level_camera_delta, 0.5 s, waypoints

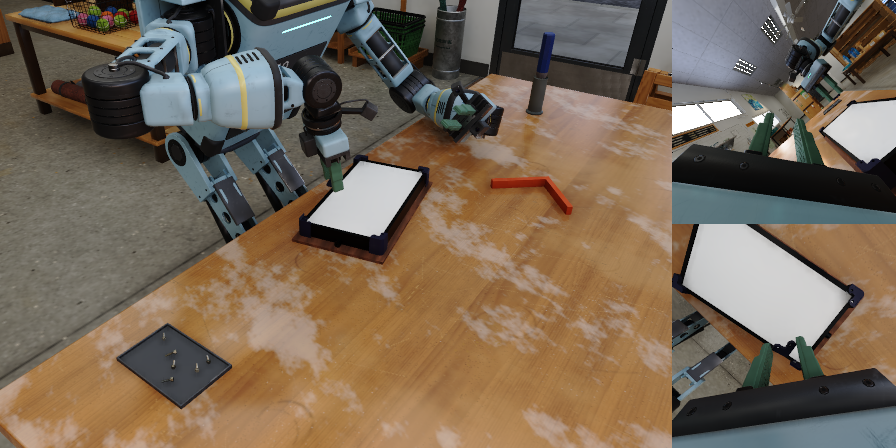R -7 531 971, 13 98 18, 37 12 -92, 34. L 247 482 1151, -55 -34 -76, -58 81 5, 29. Base. Camera 645, 0 55 84, 100 0 0

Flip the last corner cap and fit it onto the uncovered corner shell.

R454531475480500515498 L500500500
